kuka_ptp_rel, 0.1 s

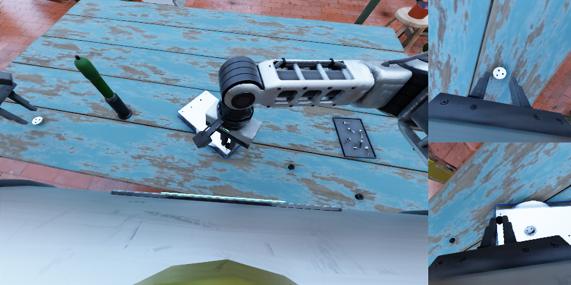R joints 70 21 -89 121 71 -94 129, 290 -22 837, -1 0 -100, 50 86 0, 14. L joints 50 80 -63 60 91 -76 69, 363 631 807, 0 0 -100, -100 0 0, 42. Torso joints 373. Base. Head 4 64. Camera 102 4 1225, 44 3 -90, 7 -100 0

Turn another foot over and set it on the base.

R: PTP_REL {A1 -0.20, A2 0.02, A3 -0.20, A4 -0.12, A5 -0.31, A6 0.18, A7 -0.09}
R: GRIP(0.3)
